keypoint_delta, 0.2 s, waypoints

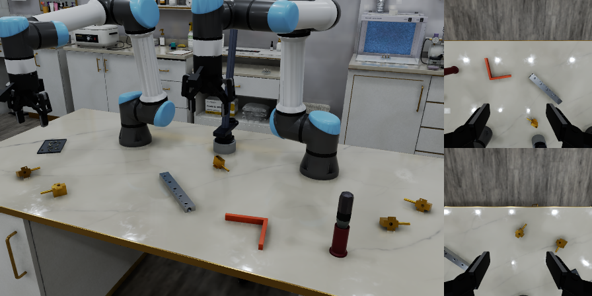R -572 383 1095, 0 100 0, -93 0 36, 85. L -35 314 993, 0 100 0, -93 0 36, 85. Camera 674, 0 39 92, 100 -1 0

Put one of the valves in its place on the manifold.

hold
